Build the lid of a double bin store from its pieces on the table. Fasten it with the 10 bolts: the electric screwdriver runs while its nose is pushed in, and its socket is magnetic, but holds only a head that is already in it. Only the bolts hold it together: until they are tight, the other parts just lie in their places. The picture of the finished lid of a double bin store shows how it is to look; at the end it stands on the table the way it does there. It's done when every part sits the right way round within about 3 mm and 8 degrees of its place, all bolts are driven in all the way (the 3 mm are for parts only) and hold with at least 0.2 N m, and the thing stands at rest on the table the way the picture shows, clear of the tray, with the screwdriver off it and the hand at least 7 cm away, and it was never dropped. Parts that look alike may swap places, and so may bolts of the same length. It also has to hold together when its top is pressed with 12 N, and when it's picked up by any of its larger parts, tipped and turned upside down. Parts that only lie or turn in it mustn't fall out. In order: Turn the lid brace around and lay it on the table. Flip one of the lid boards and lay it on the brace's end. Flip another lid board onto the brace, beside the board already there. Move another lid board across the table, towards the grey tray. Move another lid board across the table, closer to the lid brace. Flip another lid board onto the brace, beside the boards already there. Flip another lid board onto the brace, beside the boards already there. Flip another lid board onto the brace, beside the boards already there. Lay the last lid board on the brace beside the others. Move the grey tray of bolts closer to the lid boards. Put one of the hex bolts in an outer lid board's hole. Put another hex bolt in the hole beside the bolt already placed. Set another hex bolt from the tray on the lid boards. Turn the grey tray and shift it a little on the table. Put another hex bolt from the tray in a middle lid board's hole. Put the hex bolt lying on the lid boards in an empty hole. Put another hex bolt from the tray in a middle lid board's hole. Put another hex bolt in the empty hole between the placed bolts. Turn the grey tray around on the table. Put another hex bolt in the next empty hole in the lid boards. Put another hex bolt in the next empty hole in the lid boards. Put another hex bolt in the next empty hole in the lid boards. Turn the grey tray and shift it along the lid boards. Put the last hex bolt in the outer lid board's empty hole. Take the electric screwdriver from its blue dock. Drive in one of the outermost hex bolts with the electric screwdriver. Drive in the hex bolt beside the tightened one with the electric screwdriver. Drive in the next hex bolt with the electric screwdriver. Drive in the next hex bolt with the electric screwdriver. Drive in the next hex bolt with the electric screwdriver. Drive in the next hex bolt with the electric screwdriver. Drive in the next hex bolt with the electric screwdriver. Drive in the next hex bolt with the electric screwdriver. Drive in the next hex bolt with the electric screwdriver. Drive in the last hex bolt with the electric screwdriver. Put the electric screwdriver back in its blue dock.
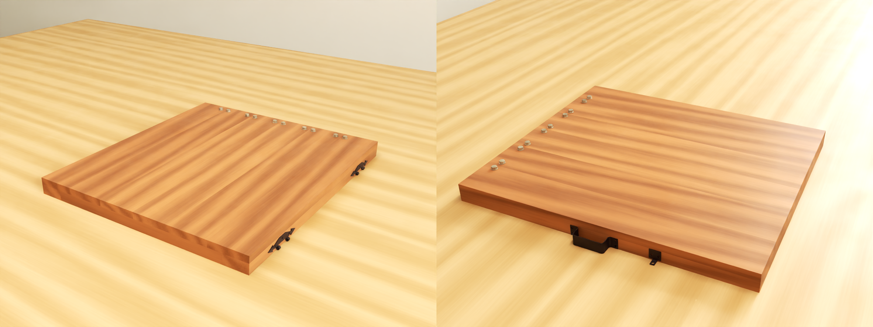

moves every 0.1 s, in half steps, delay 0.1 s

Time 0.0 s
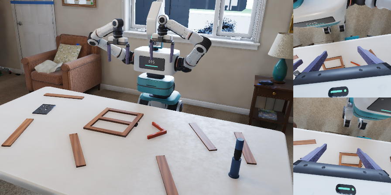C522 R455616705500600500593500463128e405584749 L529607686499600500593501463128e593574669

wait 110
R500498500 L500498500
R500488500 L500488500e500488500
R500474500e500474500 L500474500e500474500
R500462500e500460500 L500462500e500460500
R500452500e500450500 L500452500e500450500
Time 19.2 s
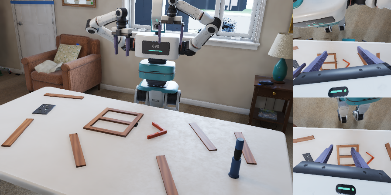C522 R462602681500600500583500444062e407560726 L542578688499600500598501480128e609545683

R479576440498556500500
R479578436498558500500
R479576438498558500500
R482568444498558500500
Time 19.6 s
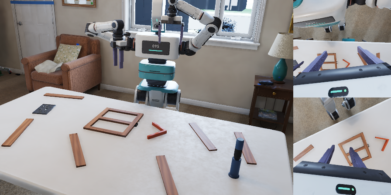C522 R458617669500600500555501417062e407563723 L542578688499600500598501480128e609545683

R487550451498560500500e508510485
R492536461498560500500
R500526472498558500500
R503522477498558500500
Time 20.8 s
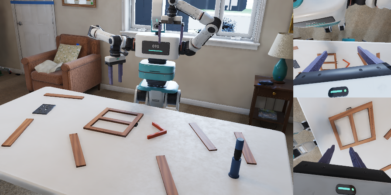C522 R456637648499600500422500438062e415567711 L542578688499600500598501480128e609545683

R503518477500558500500
R501518476498558500500e516498488
R501520476498560500500
R503520475498562500500
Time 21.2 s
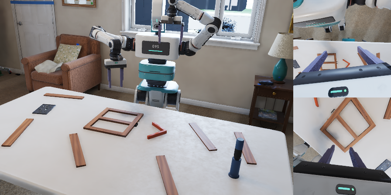C522 R457641644499600500404500473062e418567708 L542578688499600500598501480128e609545683

R503520475500562500500
R501520476500562500500
R502522473498564500500
R504520473498562500500
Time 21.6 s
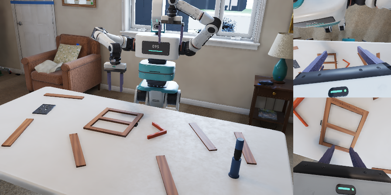C522 R457646638500600501402500521062e422569704 L542578688499600500598501480128e609545683

R503520475500558500500
R503520477500558500500e520502485
R503520477498560500500
R505520479498562500500
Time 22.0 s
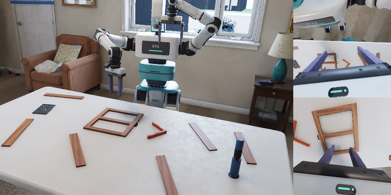C522 R458651632500600500426500567062e428570699 L542577688499600500598501480128e609545683

R505522479500562500500
R505520475500562500500
R503520475500562500500
R501520478500562500500
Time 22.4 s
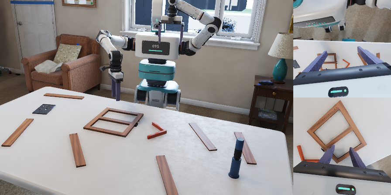C522 R459655628500600501460499592062e431573697 L542578688499600500598501480128e609545683

R501520478498560500500
R503520477498558500500
R503520477500556500500
R503518479500552500500
